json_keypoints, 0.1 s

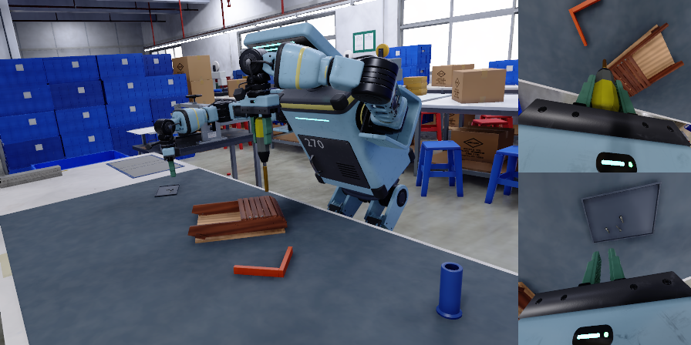R 499 -546 91, -2 3 -100, -44 -90 -2, 15. L 510 153 319, 0 1 -100, 10 -100 -1, 33. Base. Camera 1129 1002 513, -56 -79 -27, -80 59 -8
{"right": {"points": [501.9, -549.4, 210.6, 506.8, -529.8, 91.0, 491.2, -561.4, 90.4]}, "left": {"points": [510.2, 152.0, 439.1, 512.3, 126.4, 318.9, 507.1, 179.4, 319.3]}, "base": [0.0, 0.0, 0.000]}

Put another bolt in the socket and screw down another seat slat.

{"right": {"points": [503.6, -560.5, 192.7, 511.9, -545.2, 72.6, 493.9, -575.6, 72.7]}, "left": {"points": [510.1, 152.0, 440.2, 510.7, 142.6, 320.1, 508.8, 163.0, 320.3]}}
